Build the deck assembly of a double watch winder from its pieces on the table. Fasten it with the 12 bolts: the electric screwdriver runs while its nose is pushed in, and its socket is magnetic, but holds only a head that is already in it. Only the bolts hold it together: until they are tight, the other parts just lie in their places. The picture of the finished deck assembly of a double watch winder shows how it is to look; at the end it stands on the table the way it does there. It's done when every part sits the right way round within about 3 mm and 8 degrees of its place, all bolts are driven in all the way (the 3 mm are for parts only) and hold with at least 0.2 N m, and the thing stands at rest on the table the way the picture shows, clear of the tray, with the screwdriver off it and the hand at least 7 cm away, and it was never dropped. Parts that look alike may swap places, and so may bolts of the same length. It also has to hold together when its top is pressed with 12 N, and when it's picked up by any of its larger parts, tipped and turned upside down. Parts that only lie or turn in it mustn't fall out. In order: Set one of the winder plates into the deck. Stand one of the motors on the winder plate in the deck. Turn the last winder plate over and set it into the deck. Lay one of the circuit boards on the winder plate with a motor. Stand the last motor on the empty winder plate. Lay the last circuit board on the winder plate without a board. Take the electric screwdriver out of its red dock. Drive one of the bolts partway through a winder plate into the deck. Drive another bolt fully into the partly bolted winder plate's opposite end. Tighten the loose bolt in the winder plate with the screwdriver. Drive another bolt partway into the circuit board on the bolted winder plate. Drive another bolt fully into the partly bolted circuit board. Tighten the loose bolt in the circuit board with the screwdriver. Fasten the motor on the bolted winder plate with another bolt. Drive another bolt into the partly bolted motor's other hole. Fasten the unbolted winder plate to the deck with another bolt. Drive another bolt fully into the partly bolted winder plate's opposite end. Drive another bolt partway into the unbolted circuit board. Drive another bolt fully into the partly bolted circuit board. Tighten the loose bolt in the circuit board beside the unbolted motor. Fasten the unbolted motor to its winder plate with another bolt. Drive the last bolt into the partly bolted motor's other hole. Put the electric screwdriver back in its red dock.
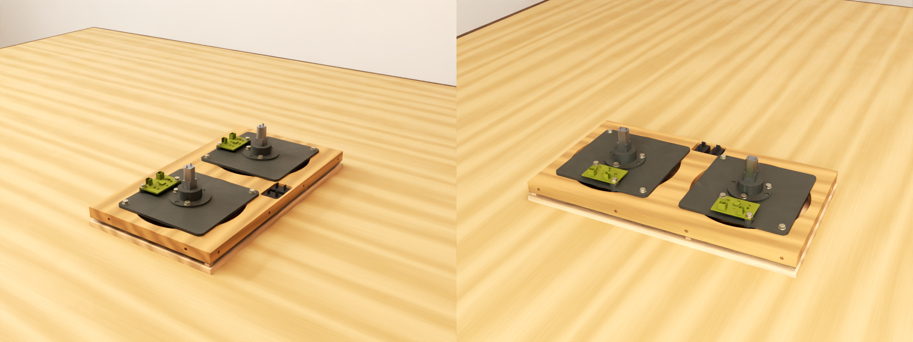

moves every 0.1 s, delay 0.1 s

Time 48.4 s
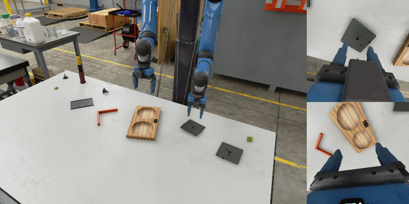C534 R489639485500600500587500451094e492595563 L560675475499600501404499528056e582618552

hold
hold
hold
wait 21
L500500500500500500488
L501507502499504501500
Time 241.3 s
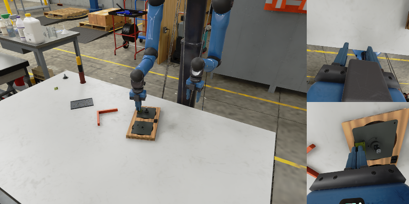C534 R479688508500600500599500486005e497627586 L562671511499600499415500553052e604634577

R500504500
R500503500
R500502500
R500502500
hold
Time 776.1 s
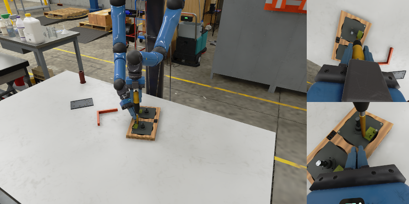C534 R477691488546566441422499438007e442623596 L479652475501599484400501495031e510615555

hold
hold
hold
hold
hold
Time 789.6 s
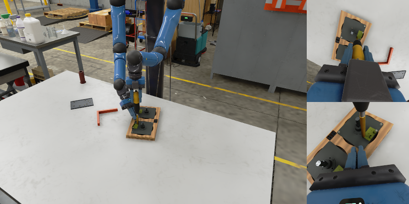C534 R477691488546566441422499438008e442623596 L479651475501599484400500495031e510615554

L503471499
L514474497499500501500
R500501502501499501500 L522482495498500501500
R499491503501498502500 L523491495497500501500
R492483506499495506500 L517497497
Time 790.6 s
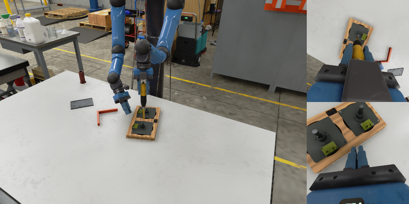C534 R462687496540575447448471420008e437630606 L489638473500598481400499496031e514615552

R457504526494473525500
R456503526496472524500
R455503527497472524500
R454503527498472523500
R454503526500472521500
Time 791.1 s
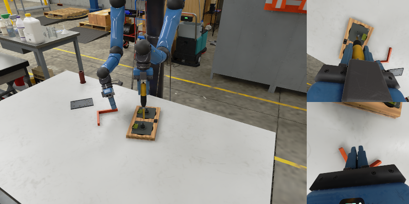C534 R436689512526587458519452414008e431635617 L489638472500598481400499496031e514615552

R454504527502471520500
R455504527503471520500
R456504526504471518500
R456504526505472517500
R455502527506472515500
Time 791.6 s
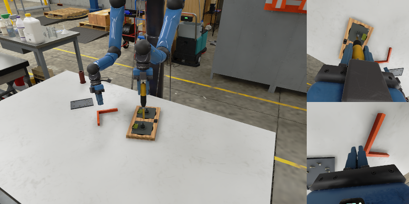C534 R413691526514595471570470436008e427636620 L489638472500598481400499496031e514615552

R455501527508472514500
R457501526508473512500
R462502523508476510500
R475505516506483507500
R487506508503491504500
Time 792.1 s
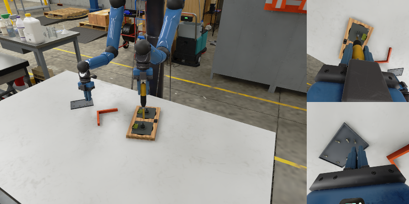C534 R390692540501599487597496477008e422635620 L489638472500598481400499496031e514615552

R494504503501496502500
R499501501
hold
hold
hold
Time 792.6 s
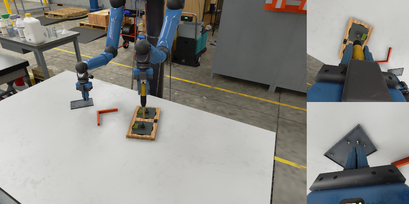C534 R386694542498599490599500486008e421635620 L489638472500598481400499496031e514615552

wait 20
R500500501500502500500
R500503501500508500500
R500505501500511500500
R500504501500510500500
R500503501500507500500
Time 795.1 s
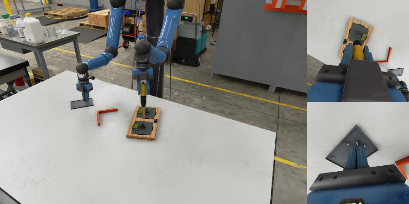C534 R386695542497599490597500475008e421635621 L489638472500598481400499496031e514615552

R500504501500504500500
R500504501500503500500
R500504501
R500503500
R500502500
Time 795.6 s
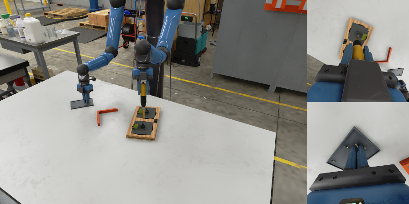C534 R386698542497599490595500468008e421635621 L489638472500598481400499496031e514615552

R500501501
hold
R500500501500500500492
hold
hold
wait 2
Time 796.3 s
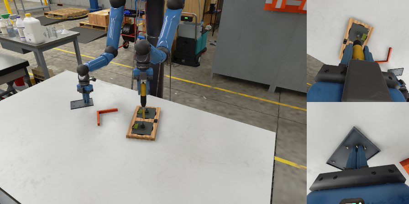C534 R386698542497599490595500468002e421635621 L489638472500598481400499496031e514615552

hold
hold
hold
hold
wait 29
R501493500500501499500 L495499509500501502500
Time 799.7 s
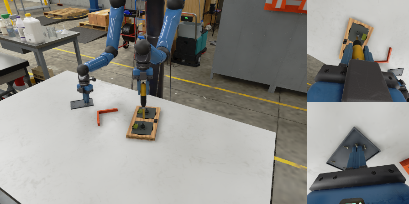C534 R386698542497599490595500468002e421635621 L489638472500598481400499496031e514615552

R502482501500502498500 L486499521500501505500
R508481500501508494500 L478501532500501508500
R517490498503517487500 L473502540501501509500
R522496497505523482500 L471503543501501510500
R523499498506525481500 L470504543501502511500
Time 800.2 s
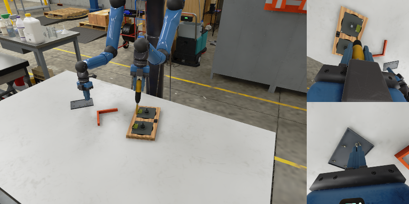C534 R391692541509599493586489451002e420634618 L478639488487597481401486497031e514624564

R523499498507525481500 L470504543501502511500
R523499498509525482500 L470502544501502511500
R523498497511524482500 L470502545501502511500
R524497497512524482500 L470503545501501511500
R524497497513524482500 L470504545501501511500
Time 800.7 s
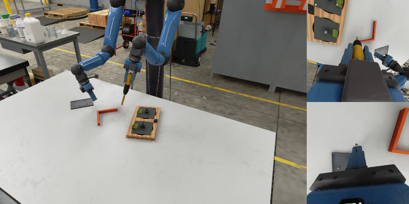C534 R404692540541591498547477415002e416630612 L462641512467593483406466500031e515633580

R523498496514523483500 L470503544501502511500
R522498496515521483500 L472504539501502510500
R520497497515519484500 L475508532501501508500
R515500497512515488500 L480513521501501505500
R509506498507509494500 L485514510
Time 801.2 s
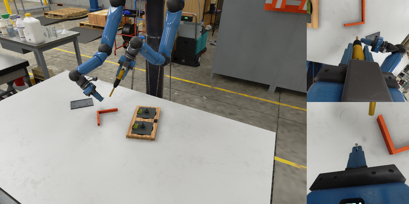C534 R416691538565576499507493400002e413627608 L448644531452586485412452501031e518638592

R504507500503504497500 L490512503500500501500
L495508500
R500500500 L497505500
L498505501
L499504501
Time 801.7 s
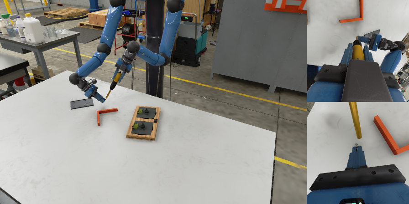C534 R418693538570572499498500400002e412626606 L442650533450586485413450501031e519639594

L499502500500500501500
L498501500
L498502500
hold
hold
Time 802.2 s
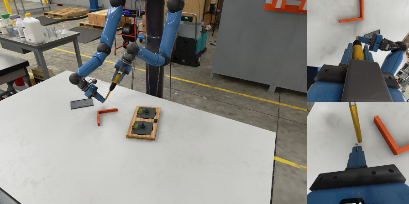C534 R418693538570572499498500400002e412626606 L441653533450585485414450501031e519639595

hold
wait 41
L500499502
L501499506
L501499509
L500500507
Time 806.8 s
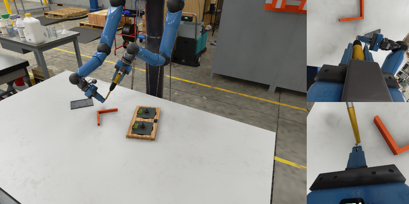C534 R418693538570572499498500400002e412626606 L442653535450585485414450501031e520639596

R500499500 L499500503
L499501500
R500499500 L499501500
L499500502
L500500503
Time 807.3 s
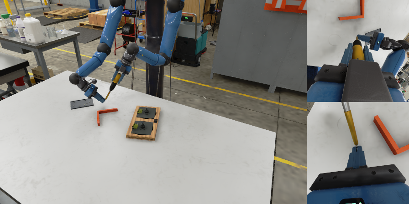C534 R418693537569572499498500400002e412626606 L441654536450585485414450501031e520639597

L501501501
L502501499
L501500498
L499499497
L497499498
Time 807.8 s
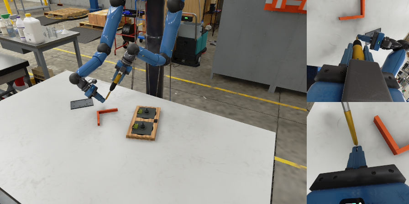C534 R418693538569572498498500400002e412626606 L441654536450585486414449501031e520639597

L497499500
L498499503
L500500503
L501501502
R501499500499501500500 L501501500
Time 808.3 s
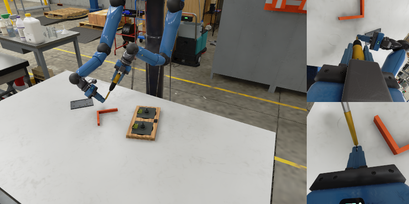C534 R418693538569572499498500400002e412626606 L441654536450585485414449501031e520639597

R500499500495507500500
R500499501492514499500 L499501500
R501499502490516499500 L499500501
R501498501490516500500
R500499501491517500500
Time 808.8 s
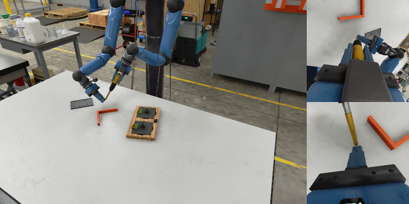C534 R418693538566570473475486404002e418635622 L441654536450585486414450501031e520639596

R500499500490517500500 L500499500
R501500500490516500500
R501500501490516500500
R500499501490516500500
R500499501490516500500 L500499501
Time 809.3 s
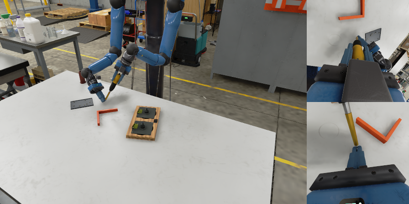C534 R418693538554563444449471419001e426641636 L441654536450586486413450501031e520639596

R500499500491516500500
R500500500491516500500
R501500500490516500500
R501500500490516500500
R501499500490516500500
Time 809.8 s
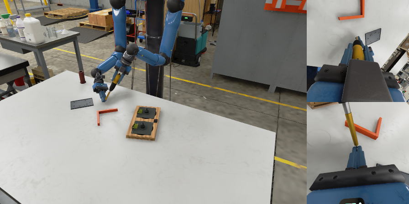C534 R418693538532551420428458444001e435643652 L441654536450585485414450501031e520639597

R501499500490516500500
R501499500490516500500 L501499501
R501499500491515500500
R500500501495509500500
hold
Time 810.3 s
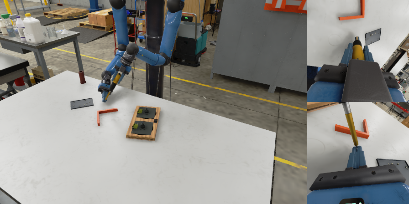C534 R418693538506536407416451476001e440642663 L441654536450585485414450501031e520639597

hold
hold
hold
hold
L500499501
hold
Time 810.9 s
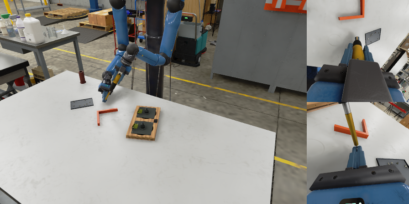C534 R418693538506536407416451476001e440642663 L441654536450585485414449501031e520639597

hold
hold
hold
hold
hold
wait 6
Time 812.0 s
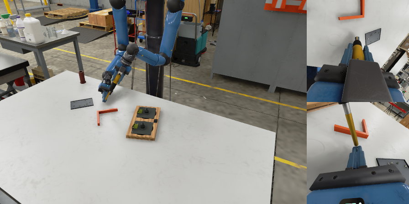C534 R418693538506536407416451476001e440642663 L441654536450585485414450501031e520639597

hold
hold
hold
hold
hold
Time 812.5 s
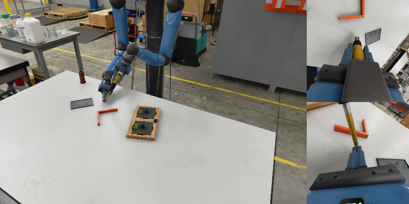C534 R418693538506536407416451476001e440642663 L441654536450585485414449501031e520639597

hold
hold
hold
hold
hold
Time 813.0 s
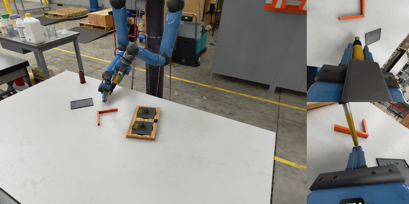C534 R418693538506536407416451476001e440642663 L441654536450585485414450501031e520639597

hold
hold
hold
hold
hold
R500500500500500500514
R500500500500500500507
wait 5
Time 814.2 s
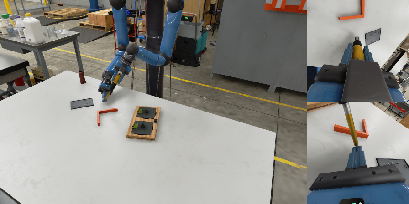C534 R418693538506536407416451476002e440642663 L441654536450585485414450501031e520639597

hold
hold
R500500500
R499501500
R498503500
R497504500
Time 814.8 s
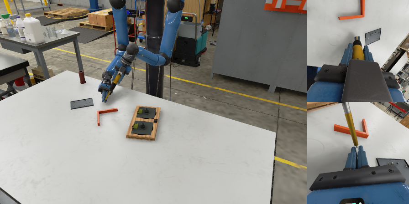C534 R418693538506536407416451476007e440642662 L441654536450585485414450501031e520639597

R497505500
R497505501
R498503501
R498503500
hold
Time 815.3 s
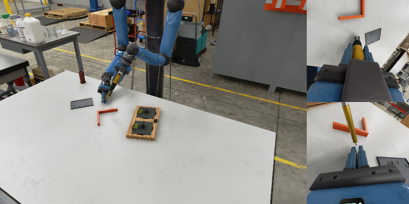C534 R417695538507535407416451476007e439642661 L441654536450585485414449501031e520639597

hold
hold
hold
hold
hold
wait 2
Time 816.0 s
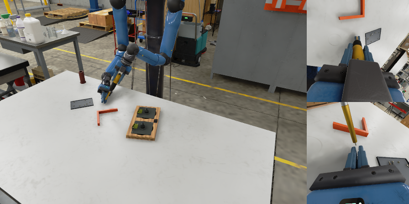C534 R417695538507535407416452476008e439642661 L441654536450585485414449501031e520639597

hold
hold
hold
hold
hold
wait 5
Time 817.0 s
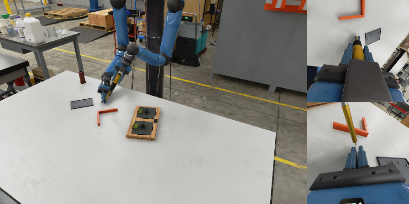C534 R417695538507535407416452476008e439642661 L441654536450585485414449501031e520639597

hold
hold
hold
hold
hold
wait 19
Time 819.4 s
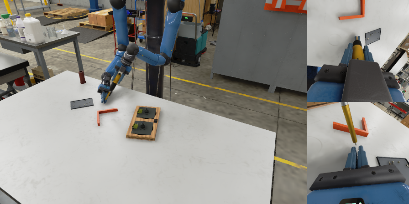C534 R417695538507535407416452476008e439642661 L441654536450585485414449501031e520639597

hold
hold
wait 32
R498503501 L500499500
R497499508 L503491500
R496494518 L508482499
